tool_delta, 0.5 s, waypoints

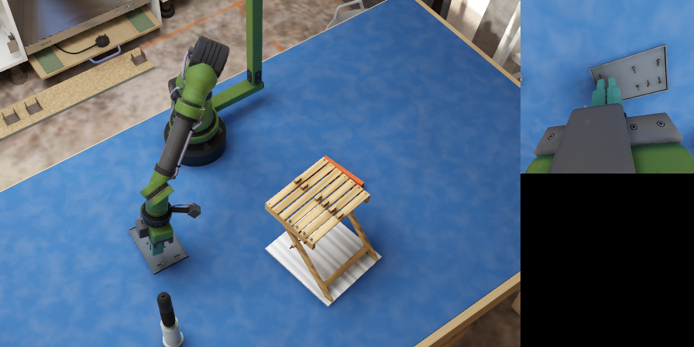R -246 1545 895, -11 99 -7, -41 2 91, 6. Camera 1605, 0 81 59, 100 0 0

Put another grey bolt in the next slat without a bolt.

R446484473488468569494
